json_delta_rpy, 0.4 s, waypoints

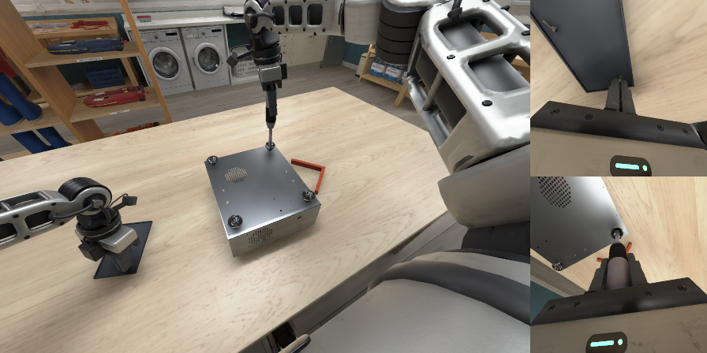R 569 -298 254, -4 -12 -99, 94 -34 0, 31. L 426 188 22, -19 15 -97, -71 -70 3, 2. Base. Head -27 45. Camera 112 -37 501, 63 -33 -71, -46 -89 0

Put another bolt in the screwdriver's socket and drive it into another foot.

{"right": {"position": {"x": -0.1, "y": 0.0, "z": -5.0}, "rotation": {"roll": 0.0, "pitch": -0.1, "yaw": 0.0}, "grip": 0.01}, "left": {"position": {"x": 0.0, "y": 0.7, "z": 15.5}, "rotation": {"roll": 0.0, "pitch": 0.0, "yaw": 0.1}, "grip": 0.00}, "base": {"forward": 0.1, "left": 0.0, "turn_left": 0.0}}
